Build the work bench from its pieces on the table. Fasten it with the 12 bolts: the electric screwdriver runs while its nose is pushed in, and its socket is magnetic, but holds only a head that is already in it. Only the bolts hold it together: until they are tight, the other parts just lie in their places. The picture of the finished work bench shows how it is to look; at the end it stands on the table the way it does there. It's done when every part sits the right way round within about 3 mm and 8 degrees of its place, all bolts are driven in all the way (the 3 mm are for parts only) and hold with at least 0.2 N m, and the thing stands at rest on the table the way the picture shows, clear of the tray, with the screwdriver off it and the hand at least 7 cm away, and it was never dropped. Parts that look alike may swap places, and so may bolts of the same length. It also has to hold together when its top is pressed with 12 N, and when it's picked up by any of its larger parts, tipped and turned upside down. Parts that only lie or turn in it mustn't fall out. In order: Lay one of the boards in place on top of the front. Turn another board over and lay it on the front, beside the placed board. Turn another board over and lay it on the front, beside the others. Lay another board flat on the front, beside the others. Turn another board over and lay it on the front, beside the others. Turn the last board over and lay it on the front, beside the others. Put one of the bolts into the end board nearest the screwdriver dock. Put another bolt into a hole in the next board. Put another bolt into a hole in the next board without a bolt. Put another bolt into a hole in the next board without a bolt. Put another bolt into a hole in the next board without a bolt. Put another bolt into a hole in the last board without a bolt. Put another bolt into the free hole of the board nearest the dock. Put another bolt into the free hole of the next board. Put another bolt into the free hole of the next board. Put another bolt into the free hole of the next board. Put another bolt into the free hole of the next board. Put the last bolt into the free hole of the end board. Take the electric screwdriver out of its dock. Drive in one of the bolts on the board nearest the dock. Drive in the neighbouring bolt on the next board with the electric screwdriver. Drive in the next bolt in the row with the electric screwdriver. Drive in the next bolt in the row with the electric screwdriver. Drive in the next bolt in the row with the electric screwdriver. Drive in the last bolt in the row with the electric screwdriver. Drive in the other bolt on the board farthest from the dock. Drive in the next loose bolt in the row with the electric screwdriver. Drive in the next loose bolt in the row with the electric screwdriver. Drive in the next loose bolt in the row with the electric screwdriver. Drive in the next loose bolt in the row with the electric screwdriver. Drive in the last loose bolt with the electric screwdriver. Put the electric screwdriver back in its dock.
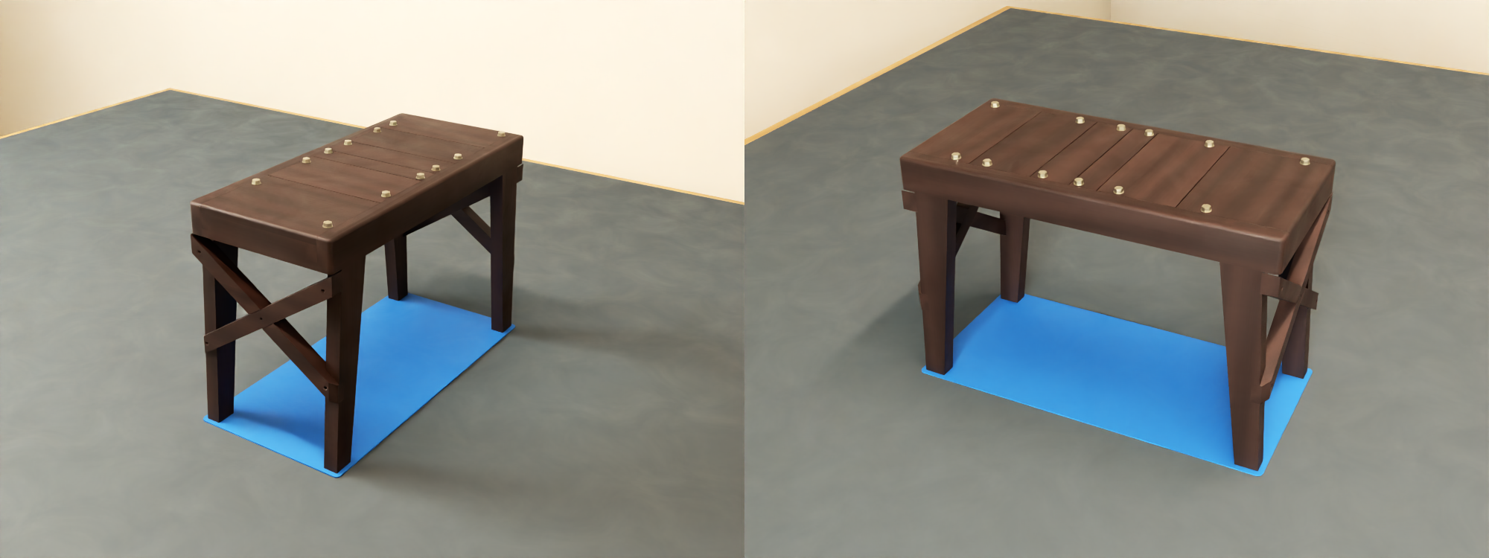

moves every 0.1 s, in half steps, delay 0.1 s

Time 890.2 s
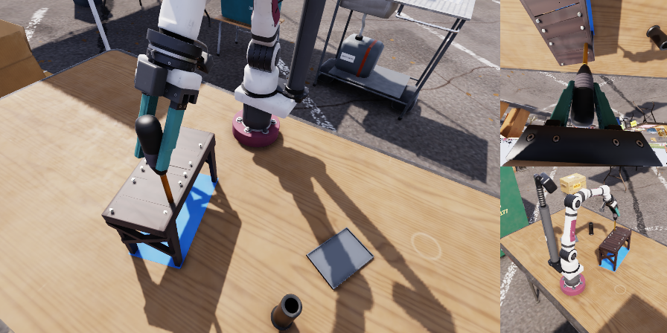C549 R467576314473586457585501448035

hold
hold
hold
hold
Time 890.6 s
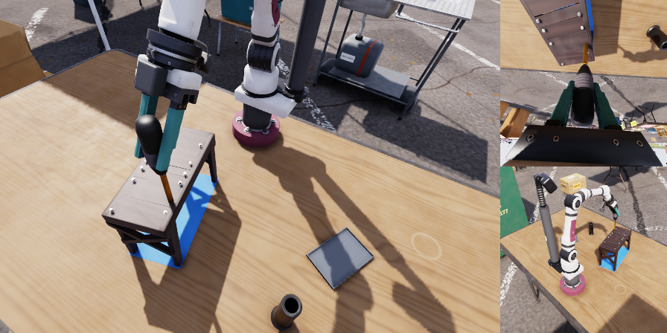C549 R467576314473586457585501448035

hold
hold
hold
hold
